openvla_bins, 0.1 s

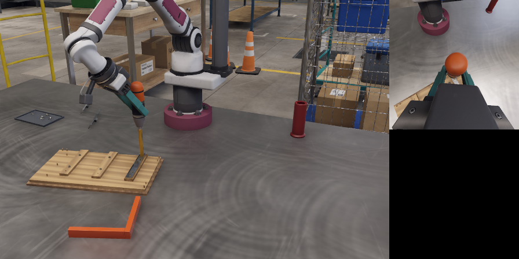R -151 -54 1080, 44 54 72, 71 28 -65, 34. Camera 1318, -1 -91 -41

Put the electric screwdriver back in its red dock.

128 128 128 128 128 128 78
